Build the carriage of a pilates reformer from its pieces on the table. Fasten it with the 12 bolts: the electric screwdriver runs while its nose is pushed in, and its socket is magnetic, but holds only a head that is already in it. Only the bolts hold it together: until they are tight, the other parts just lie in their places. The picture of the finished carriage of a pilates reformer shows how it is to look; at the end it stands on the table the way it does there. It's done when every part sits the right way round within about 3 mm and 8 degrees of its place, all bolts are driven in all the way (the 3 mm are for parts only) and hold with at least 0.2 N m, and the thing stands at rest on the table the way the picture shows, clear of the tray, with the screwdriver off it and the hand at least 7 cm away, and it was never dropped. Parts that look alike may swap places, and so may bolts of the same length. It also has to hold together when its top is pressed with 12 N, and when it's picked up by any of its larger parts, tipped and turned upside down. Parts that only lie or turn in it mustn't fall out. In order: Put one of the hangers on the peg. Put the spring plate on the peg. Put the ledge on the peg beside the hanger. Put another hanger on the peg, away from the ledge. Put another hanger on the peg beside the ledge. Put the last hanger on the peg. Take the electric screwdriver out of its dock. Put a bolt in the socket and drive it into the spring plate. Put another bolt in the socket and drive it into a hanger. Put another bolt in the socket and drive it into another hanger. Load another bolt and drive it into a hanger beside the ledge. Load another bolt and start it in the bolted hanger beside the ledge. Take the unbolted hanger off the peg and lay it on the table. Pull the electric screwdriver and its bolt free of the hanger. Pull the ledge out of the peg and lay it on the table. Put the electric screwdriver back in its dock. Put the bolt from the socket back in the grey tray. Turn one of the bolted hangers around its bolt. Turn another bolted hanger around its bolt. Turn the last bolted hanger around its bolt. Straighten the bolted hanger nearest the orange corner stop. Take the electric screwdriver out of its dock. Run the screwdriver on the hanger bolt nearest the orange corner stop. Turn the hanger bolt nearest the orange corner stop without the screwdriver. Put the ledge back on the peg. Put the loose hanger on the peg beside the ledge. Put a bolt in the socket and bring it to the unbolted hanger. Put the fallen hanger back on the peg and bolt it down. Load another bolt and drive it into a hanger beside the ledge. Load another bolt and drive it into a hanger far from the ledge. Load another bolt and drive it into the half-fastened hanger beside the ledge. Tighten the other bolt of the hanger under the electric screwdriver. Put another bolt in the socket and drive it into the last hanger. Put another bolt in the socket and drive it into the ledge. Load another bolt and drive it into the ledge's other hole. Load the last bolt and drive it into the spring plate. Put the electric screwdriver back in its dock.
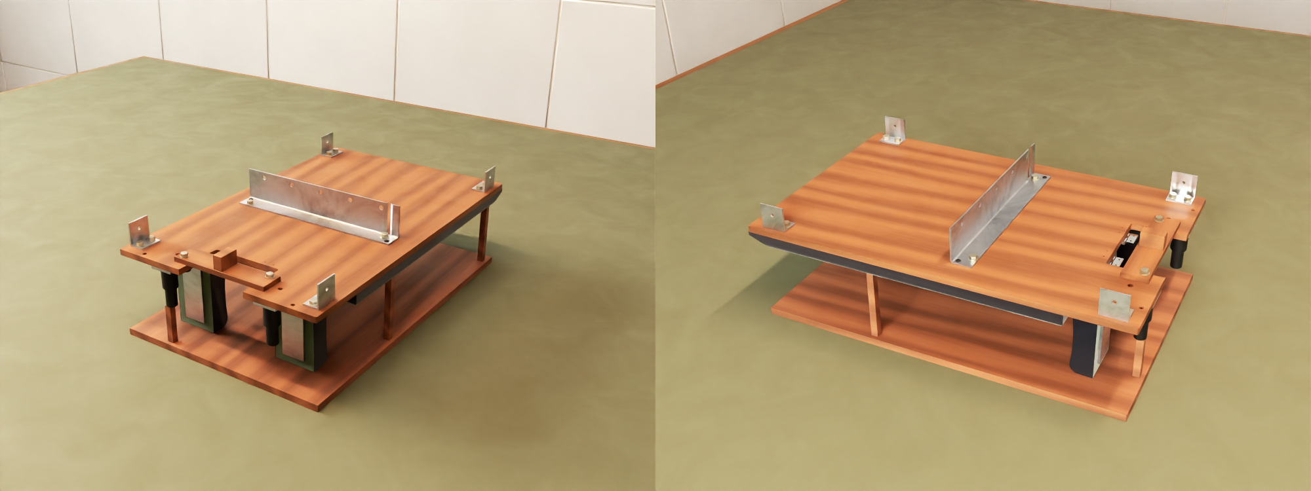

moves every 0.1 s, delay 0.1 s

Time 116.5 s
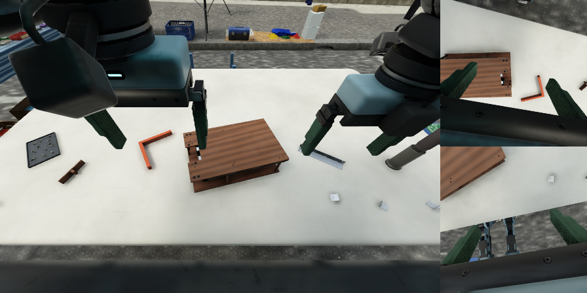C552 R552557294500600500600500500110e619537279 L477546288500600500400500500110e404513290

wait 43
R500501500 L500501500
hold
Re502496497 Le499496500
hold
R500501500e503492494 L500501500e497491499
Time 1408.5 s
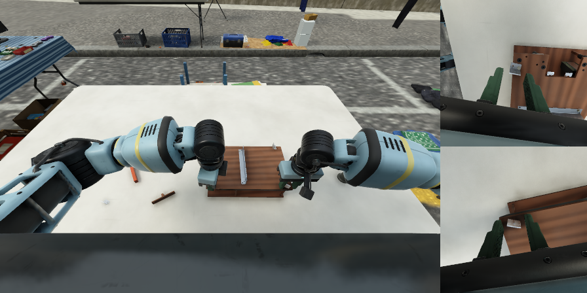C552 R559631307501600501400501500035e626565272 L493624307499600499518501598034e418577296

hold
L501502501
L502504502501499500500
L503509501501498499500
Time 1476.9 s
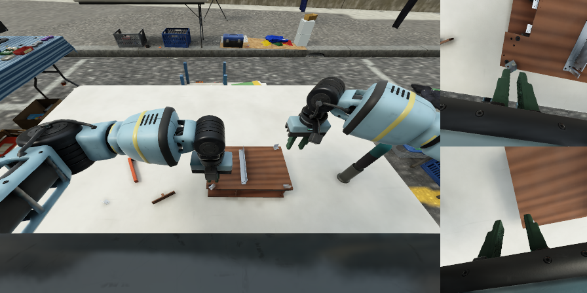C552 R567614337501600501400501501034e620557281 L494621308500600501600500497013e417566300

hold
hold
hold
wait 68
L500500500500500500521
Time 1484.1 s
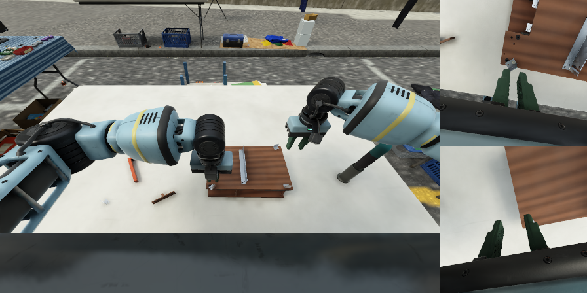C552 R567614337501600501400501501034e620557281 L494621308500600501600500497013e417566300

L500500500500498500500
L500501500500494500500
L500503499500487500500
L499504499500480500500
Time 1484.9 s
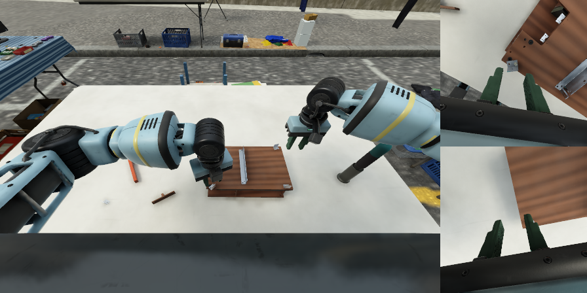C552 R567614337501600501400501501034e620557281 L494624307499600500584500554034e417570298

L499505499500478500500
L500503499500486500500
L500502500500493500500
L500501500
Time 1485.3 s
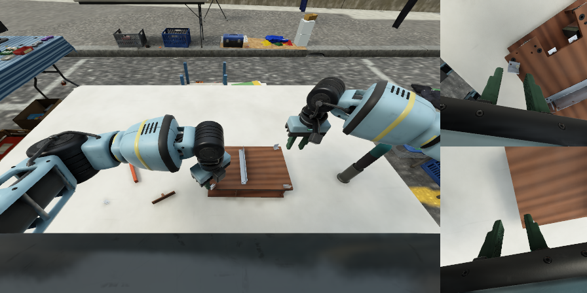C552 R567614337501600501400501501034e620557281 L494625307499600500572500569034e417573297

hold
L500500500500500500500
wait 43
L500502500
L500504500500499499500
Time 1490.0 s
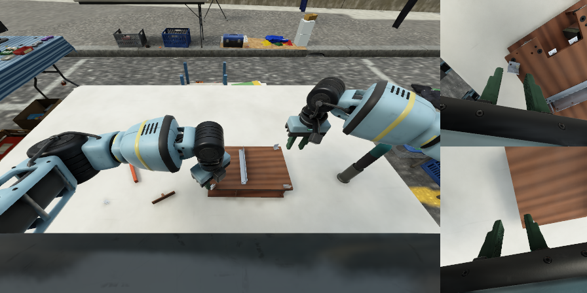C552 R567614337501600501400501501034e620557281 L494626307500600500572500569034e417573297

L500508499
L500510500500499500500
L500511500
L500511500
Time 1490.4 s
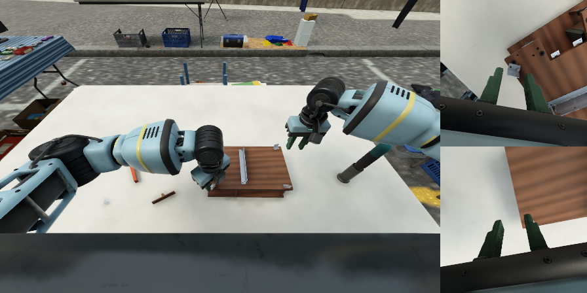C552 R567614337501600501400501501034e620557281 L494629307500600500571500570034e417575296

L500508499
L500505500
hold
hold
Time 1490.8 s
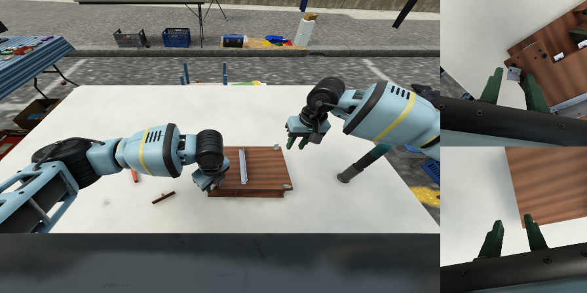C552 R567614337501600501400501501034e620557281 L493632307500600500571500570034e417576296

L500500500500500500480
hold
hold
hold
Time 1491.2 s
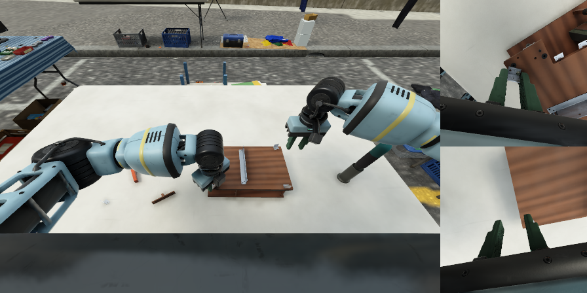C552 R567614337501600501400501501034e620557281 L493632307500600500571500570020e417576296

hold
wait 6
L500500500500504500500
L499500500500511500500e499494502
L499500500500516500500
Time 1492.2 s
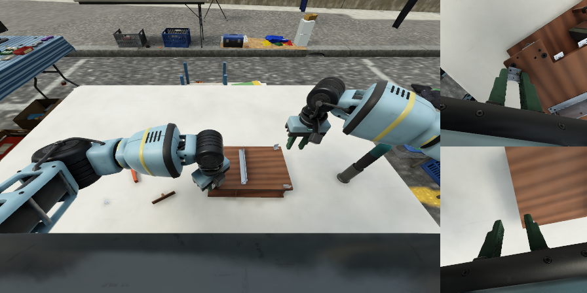C552 R567614337501600501400501501034e620557281 L493632307500600500576500564020e417575296

L499500500500517500500
L499500500500517500500
L499499500500518500500
L499499501499518500500
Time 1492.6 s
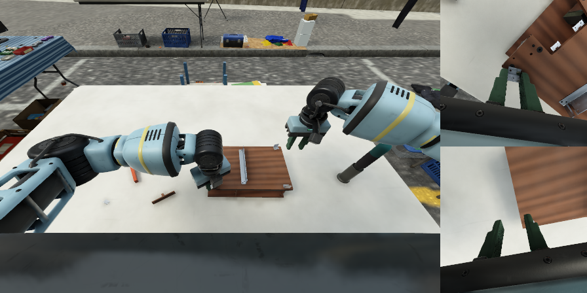C552 R567614337501600501400501501034e620557281 L493632307500600500592500539020e416573297

L499500501499517500500
L499500501500517500500
L499500501501518500500
L499500501500517500500
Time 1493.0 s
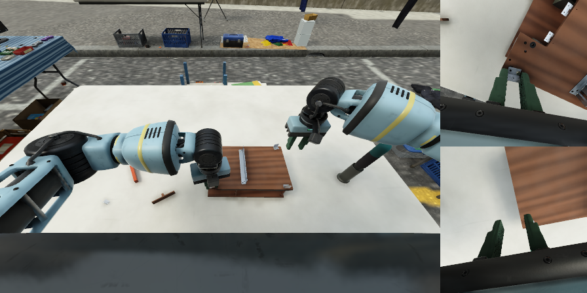C552 R567614337501600501400501501034e620557281 L492632308500600500599500514020e416572297

L499500501500517500500
L500500500500513500500
L500500500500507500500
hold
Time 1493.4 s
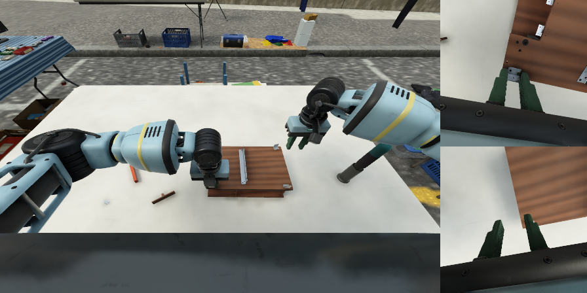C552 R567614337501600501400501501034e620557281 L492632308500600500600500498020e416571298

hold
hold
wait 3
L500500500500500500514
hold
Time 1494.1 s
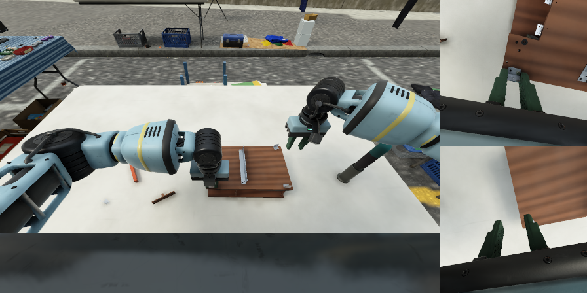C552 R567614337501600501400501501034e620557281 L492632308500600500600500499021e416571298

hold
hold
hold
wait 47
R502499500500500500529 L500498500
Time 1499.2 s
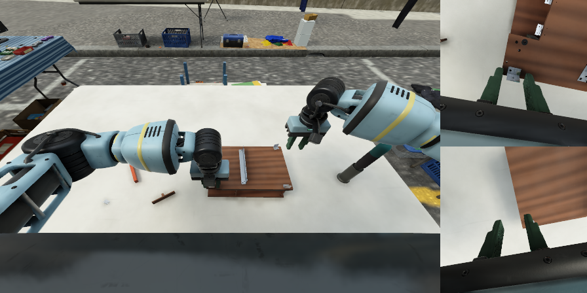C552 R567614337501600501400501501034e620557281 L492632308500600500600500499034e416571298

R505497499 L500494500
R512494498500499500500 L499488500500499500500
R520491497500498500500 L496479499500498500500
R530486495500497500500 L488475499500494500500
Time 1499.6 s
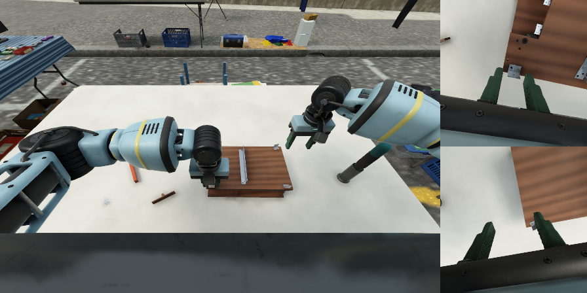C552 R574611336501600501400501499063e623555278 L491625307500600500600500501034e415568298

R538482493500496500500 L475477498500487500500
R543480492500495500500 L465483498500480500500e466489491
R546479492500494500500 L460489498500475500500
R547478493500493500500 L460493498500472500500
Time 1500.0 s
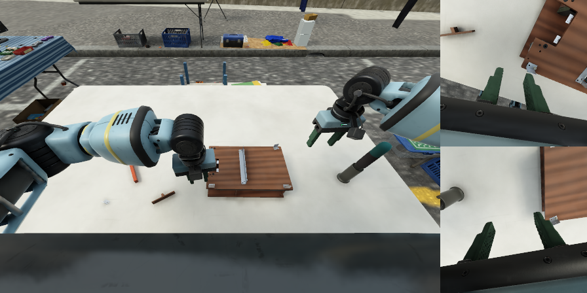C552 R592602333500600502400501491063e632551268 L476618307500600500595499532034e402564294

R548479493499493500500 L460495498499471500500
R548478493499493500500 L461495498499470501500
R547478493500493500500 L463495498500470501500
R547479493500493499500 L463495498500470500500
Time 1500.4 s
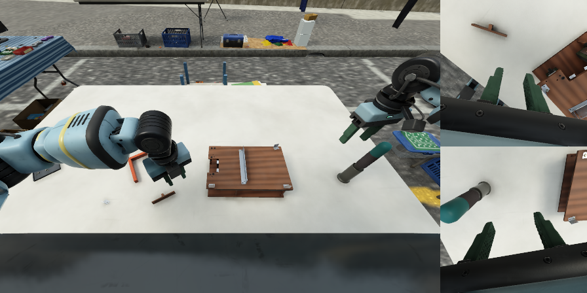C552 R613593330500600501402500480063e638547258 L460616306500600500572500570034e387563286

R545480493500494499500 L463495498500470500500
R541483493500496500500 L462495499500470500500
R535491494500497500500e505493489 L462495499500471500500
R525499496 L461495498499472501500e474489472
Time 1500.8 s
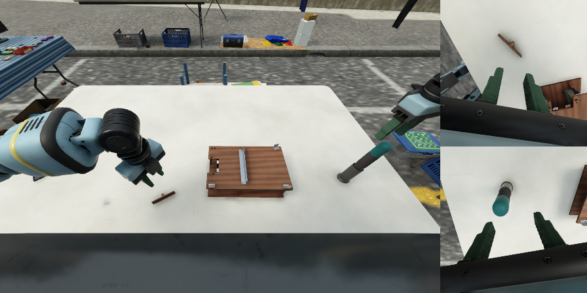C552 R630587327500600501403500474063e641545252 L443614305500600500534500594034e374561274

R512504498 L461495497499474501500
R503506499 L463495498500478500500
L467497498500483500500
R500501500 L475496499500488500500
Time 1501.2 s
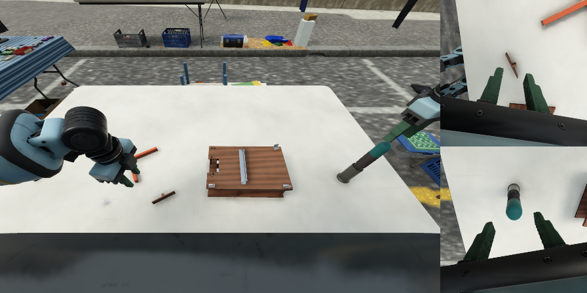C552 R631589326500600501403501474063e641545251 L429612305500600500507500600034e365557262

L485497499500493500500
L493499500
L496500500
hold
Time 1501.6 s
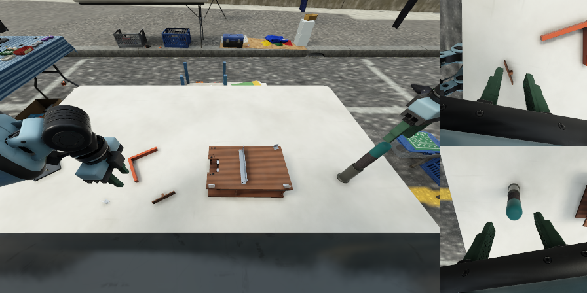C552 R631589327500600501403501474063e641545250 L425612304500600500501500600034e363555258

L499500500
hold
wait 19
R500502500
R500504500
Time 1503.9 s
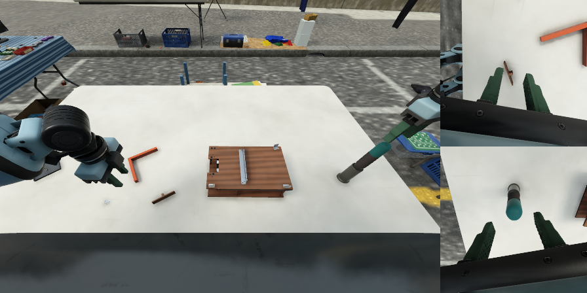C552 R631589326500600501403501474063e641545250 L425612304500600500501500600034e363555258

R500508500
R500513500
R499518500
R499523500
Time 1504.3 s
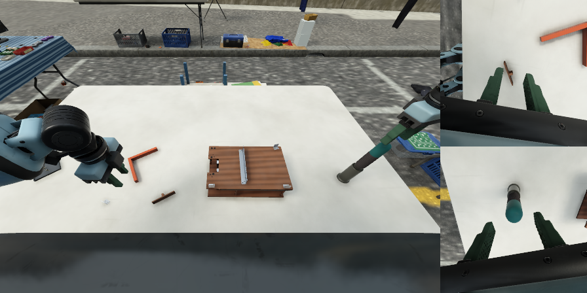C552 R631594327500600501403501474063e641546250 L425612304500600500501500600034e363555258

R499527500499500499500
R500529500
R500530500
R501529500
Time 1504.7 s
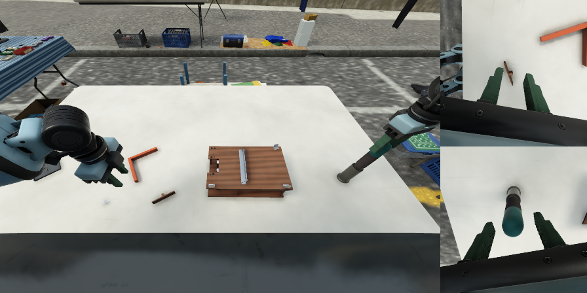C552 R631607327501600500403501474063e641549251 L425612304500600500501500600034e362555258

R501526500
R500522500
R500516500
R500509500
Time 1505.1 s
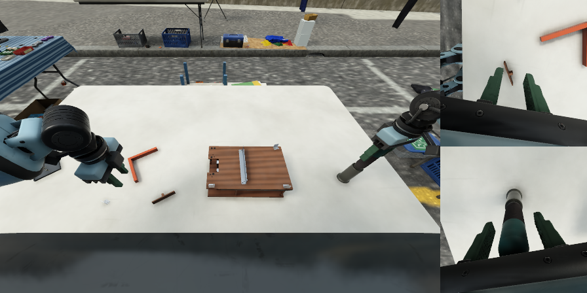C552 R631617326501600500403501474063e640551251 L425612304500600500501500600034e362555258

R499505500
R499503500
R500502500
R500502500500500500460
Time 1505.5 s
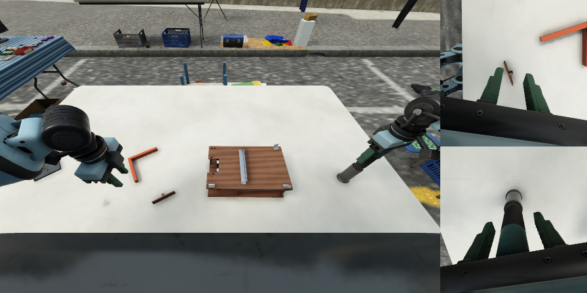C552 R631618327501600500403501474063e640552251 L425612304500600500501500600034e363555258

R500502500500500500460
R500502500500500500460
R500503500500500500460
R500503500500500501467
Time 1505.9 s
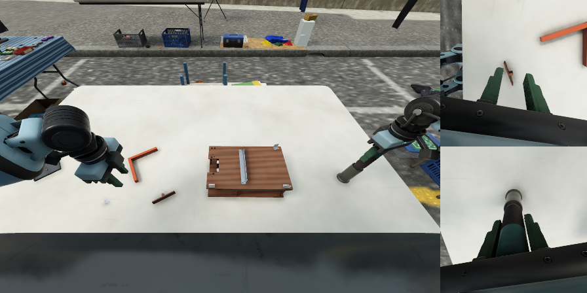C552 R631618327501600501403502474032e640552251 L425612304500600500501500600034e363555258

hold
hold
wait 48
R499501500
R499497500
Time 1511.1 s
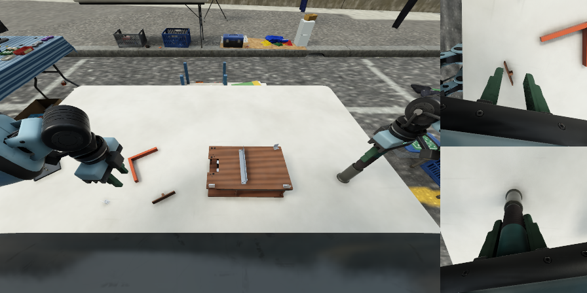C552 R631618327501600501403501474032e640552251 L425612305500600500501500600034e363555258

R499490500
R499478500
R499466499 L499500499500499500500
R500458499
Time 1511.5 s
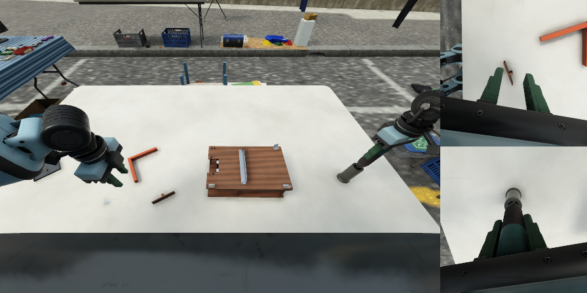C552 R631607326501600501403501474032e641550250 L424611304500600500500500600034e362555258

R500451500 L500501500
R499449501
R493450500
R479459498500502500500
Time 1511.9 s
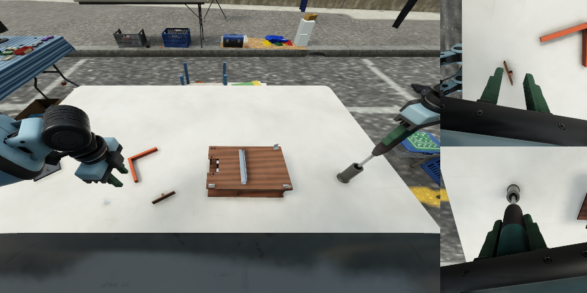C552 R630589326501600501403501474032e641545251 L425612304500600500500500600034e362555258

R464471495
R454486494499502500500e497494508
R449496493499503500500
R447500493500503500500
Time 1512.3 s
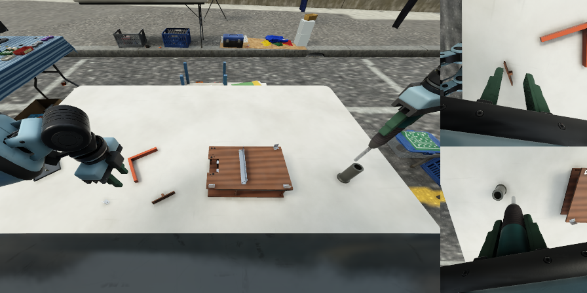C552 R609581324501600500402501479032e639543254 L425611304500600500500500600034e362556258

R447500492500503500500
R448501492500503500500
R449502492500503501500
R449501492500503501500
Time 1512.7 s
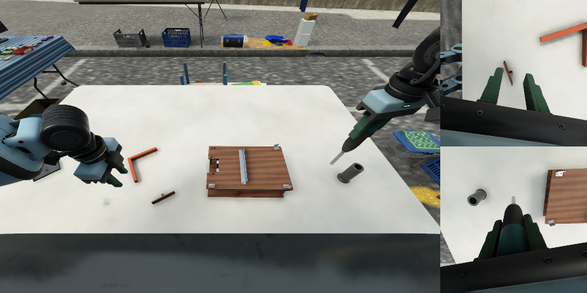C552 R587582320501600501401501483032e636544261 L425611304500600500500500600034e362555258

R449501491500503500500
R448500492500503500500e482497527
R448501492500503501500
R449500493500503500500
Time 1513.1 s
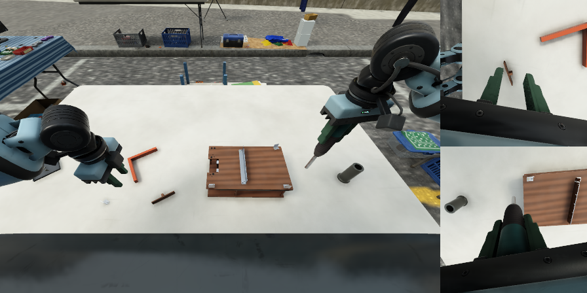C552 R567582317501600501401501487032e628543273 L425611304500600500500500600034e362555258

R448501493499504500500
R448500493500504500500
R448500492500503501500
R448500492500503501500e464496528
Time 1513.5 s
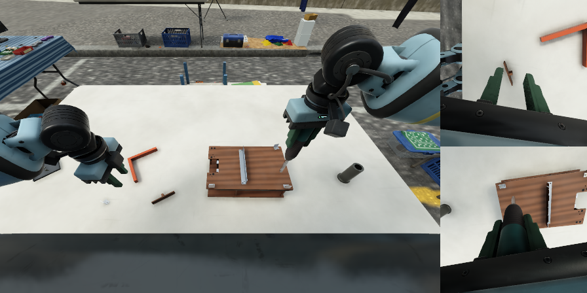C552 R542583313501600501400501493032e615543286 L425611304500600500500500600034e362555258

R448500493500503500500
R448499493500503500500
R448499493
R448500492500502501500
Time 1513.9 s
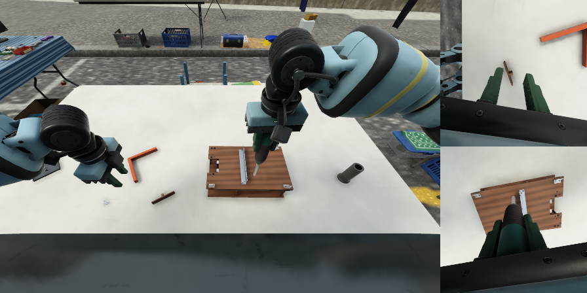C552 R519583310501600501400501497032e596542297 L425611304500600500500500600034e362555258

R448501492500503500500
R450501493
R454503493501501500500
R462506494501501501500
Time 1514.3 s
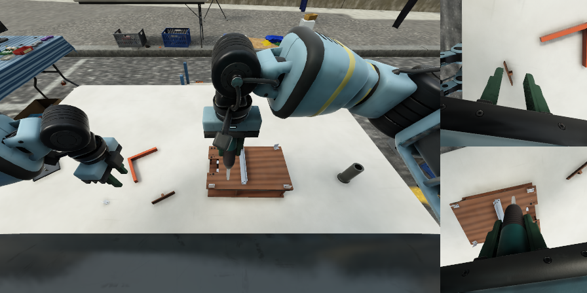C552 R499584307501600501400501499032e576541303 L425611304500600500500500600034e362555258

R474508495500501501500
R488508498
R497507500
R500504500
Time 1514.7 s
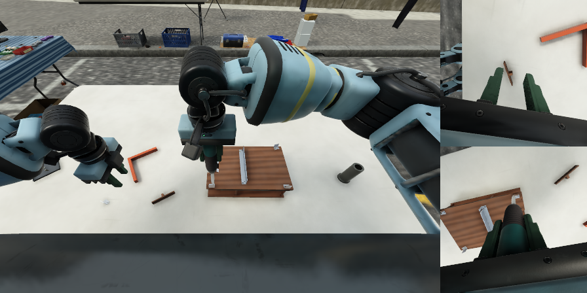C552 R494588306501600501400501500032e570543304 L425611304500600500500500600034e363555258

R500502499
hold
hold
hold
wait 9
